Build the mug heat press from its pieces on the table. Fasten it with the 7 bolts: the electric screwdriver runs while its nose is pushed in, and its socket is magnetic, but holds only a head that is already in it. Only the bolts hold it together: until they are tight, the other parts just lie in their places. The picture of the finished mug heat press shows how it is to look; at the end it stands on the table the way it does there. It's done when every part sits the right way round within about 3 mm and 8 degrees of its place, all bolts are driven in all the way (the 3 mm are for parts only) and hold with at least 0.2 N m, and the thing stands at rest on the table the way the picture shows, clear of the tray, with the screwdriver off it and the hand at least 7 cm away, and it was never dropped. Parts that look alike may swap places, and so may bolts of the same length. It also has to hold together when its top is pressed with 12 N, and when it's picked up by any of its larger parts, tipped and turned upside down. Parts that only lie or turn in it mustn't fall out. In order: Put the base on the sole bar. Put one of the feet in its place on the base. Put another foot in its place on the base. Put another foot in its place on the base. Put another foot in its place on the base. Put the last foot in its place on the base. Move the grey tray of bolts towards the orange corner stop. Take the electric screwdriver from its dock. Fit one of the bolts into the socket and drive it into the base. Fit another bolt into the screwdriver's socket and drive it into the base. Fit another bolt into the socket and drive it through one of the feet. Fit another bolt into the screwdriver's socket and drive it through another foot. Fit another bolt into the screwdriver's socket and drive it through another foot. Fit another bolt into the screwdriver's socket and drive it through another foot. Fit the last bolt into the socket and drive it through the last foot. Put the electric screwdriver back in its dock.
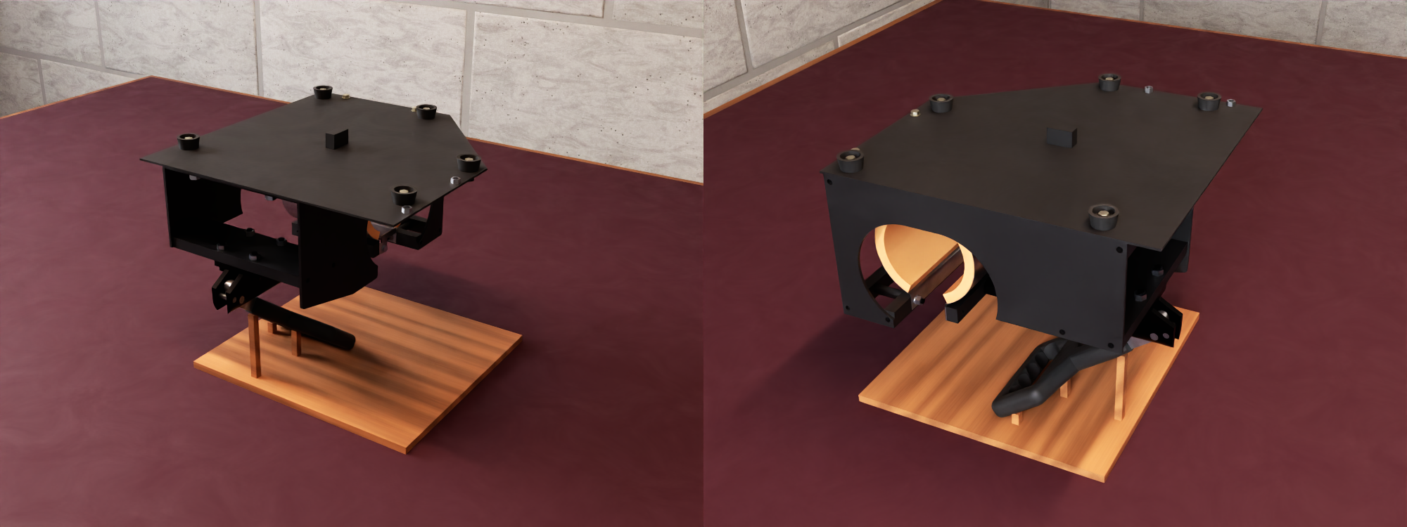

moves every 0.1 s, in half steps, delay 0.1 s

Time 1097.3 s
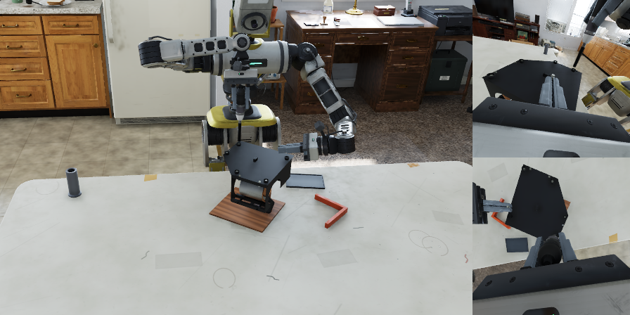C530 R512676641504595468401500488030e439632645 L543703619403520513514500599002e610703681

R532468459500512500500 L451498506
R542470447499516502500 L465500504
R552466439499518502500 L480500502
R555462434498518499500
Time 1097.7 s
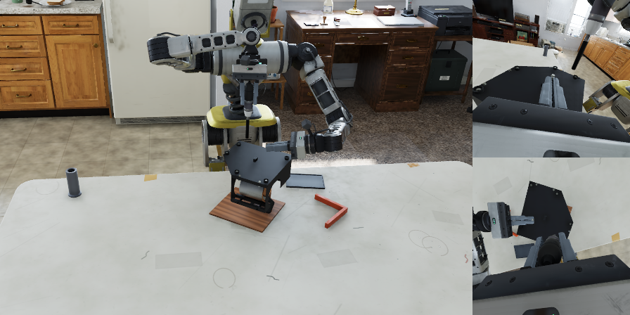C530 R520669632501595467400500498030e447629644 L533702620403520513514500599002e607705680

R552464439498518499500
R545468449497516500500
R535476462497512500500
R525484474498508499500
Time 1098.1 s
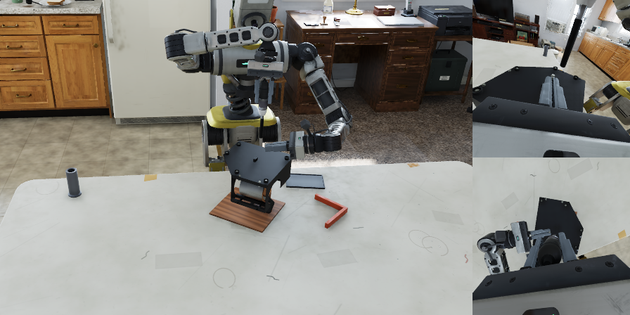C530 R531662620496594467401500510030e461626643 L533702620403520513514500599002e607705680

R513490485 L499500502
hold
hold
hold
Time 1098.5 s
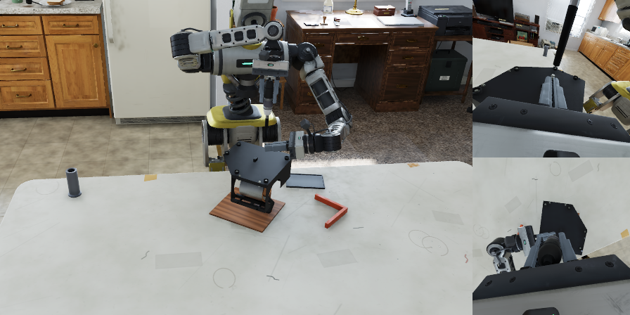C530 R533660617496594467401500513030e465625644 L533702620403520513514500599002e607705680

hold
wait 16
L500498500500500500508
L500490500
L501478498
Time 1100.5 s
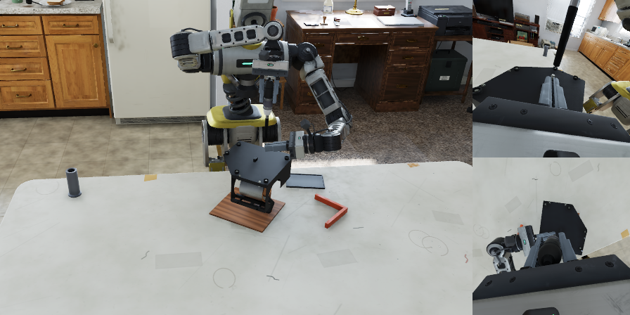C530 R533660617496594467401500513030e465625644 L533702620403520513514500599002e607705680

L501476498
L500478500
L502480501
L502482501
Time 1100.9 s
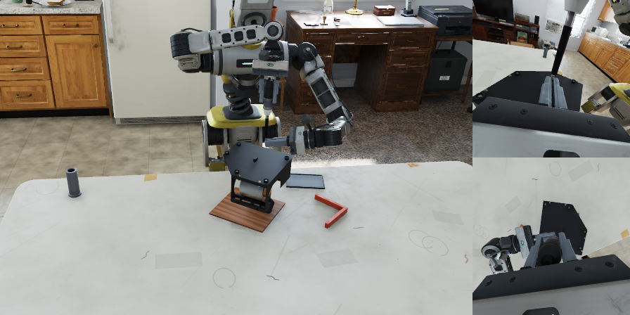C530 R533660617496594467401500513030e465625644 L533697620403520513514500599002e607704679

L500484500
L498482499
L498484499501500511500
L497486500502500523500
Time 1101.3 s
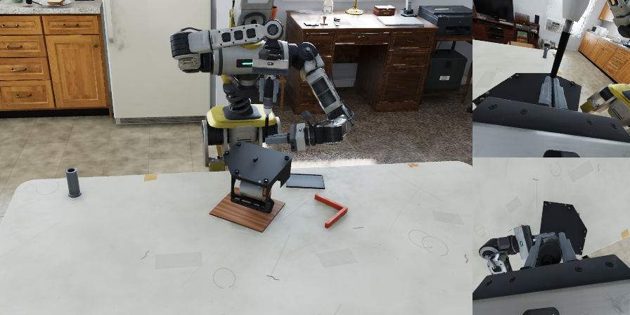C530 R533660617496594467401501513030e465625644 L533695620403520513514500599003e608702679

L496488499502500528500
L497492497502500528500
L498494499503500518500
L500494500501500508500
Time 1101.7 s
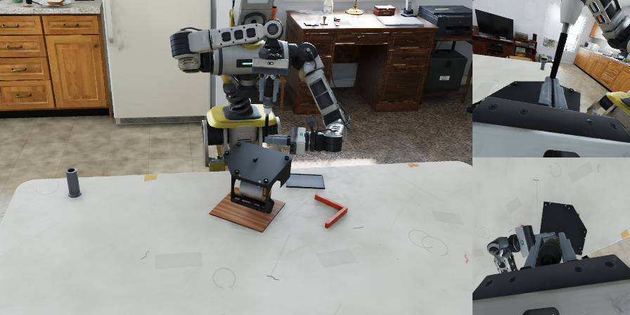C530 R533659617496594466401501513030e465624644 L533694619401502514514500599003e604706680

L499500502
L499506502
R500508500502502501500 L500506500
hold
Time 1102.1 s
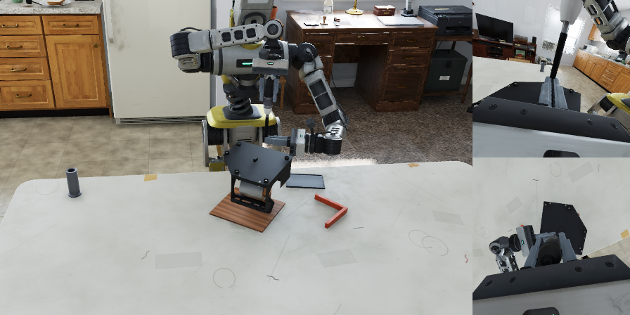C530 R533660617496594466401501513030e465624644 L533695620401501514514501599003e604707681

hold
hold
hold
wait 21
L500500500502500501515
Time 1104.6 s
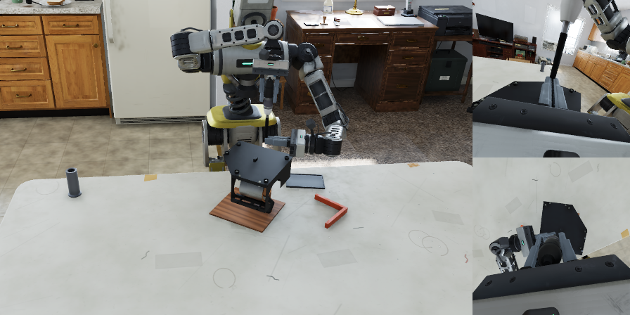C530 R533660617496594466401500514030e466625644 L533695620401501514514501599002e604708681

hold
hold
hold
hold
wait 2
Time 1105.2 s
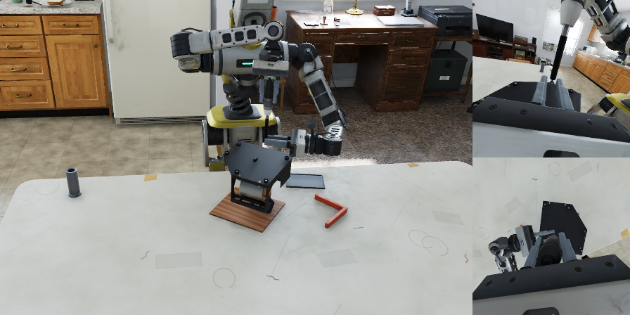C530 R533660617496594467401500513030e466625644 L533695619401500514514500599017e603708681

L504500501
L511498499
R503500500 L528498498498500499500
R506502500 L548498499
R519510503 L570498504499496492500
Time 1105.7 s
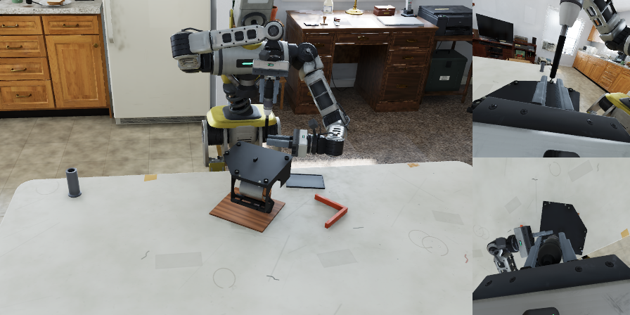C530 R533660617496594467401500514030e466625644 L535695619401500514514500599017e605707681

R533518507 L586496513497492482500
R549530510 L597494524496490473500
R562540510 L601494533499490470500
R562540510 L601492538499488467500
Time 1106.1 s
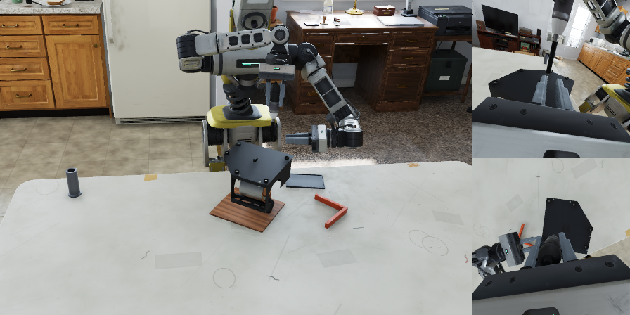C530 R538663618496594467401500513030e472626643 L550694621401510510510501600017e617703687

R555532510 L602490544499488467500
R539526507 L601490551499488467500
R526524503 L598492554500488469500
R512518502 L596490557501490467500
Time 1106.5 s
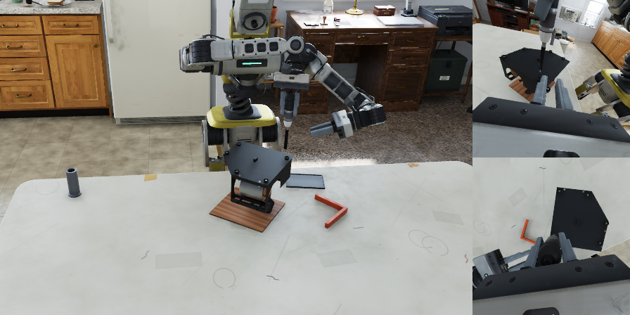C530 R551672620495594467401500514030e482630644 L575692631407536499500500600017e633695700

L592488562503490469500
L580490557502490473500
L567494548502492476500
L550496537503494481500
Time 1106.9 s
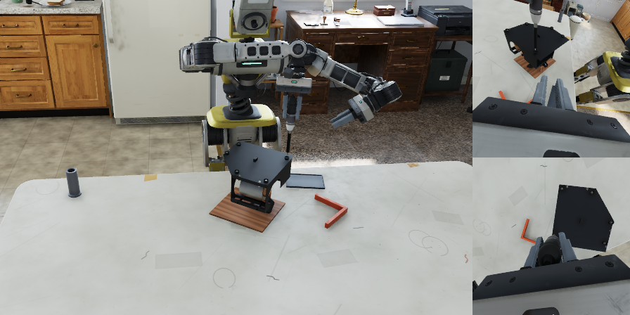C530 R553675620496594467401500514030e483631644 L594690644418556492491500600017e644684716

R500498500 L533498526502496488500
L517500514501498493500
L506500505
hold
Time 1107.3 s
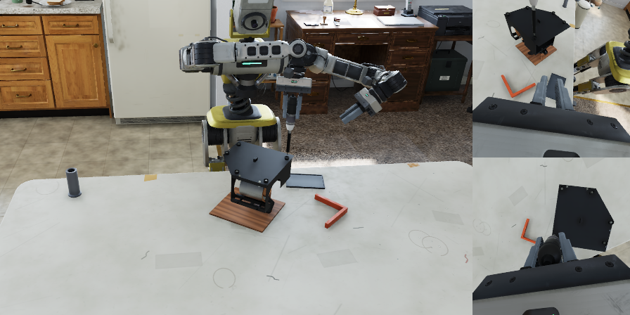C530 R553675620496594467401500514030e483631644 L602689650424564490487500599017e647677724

hold
hold
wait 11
R500506500
R497514500
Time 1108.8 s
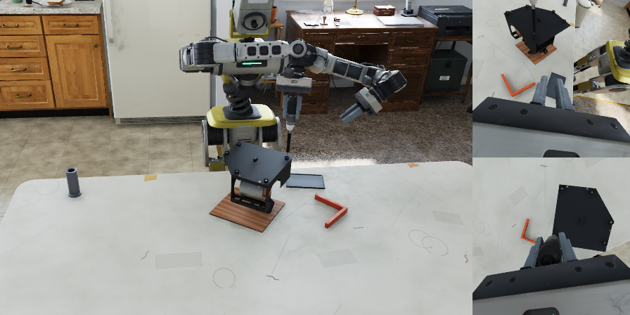C530 R553675620496594467401500513030e484631644 L602689650424565490487500599017e647677724

R497516500
R500512500
R502510501
R502508501
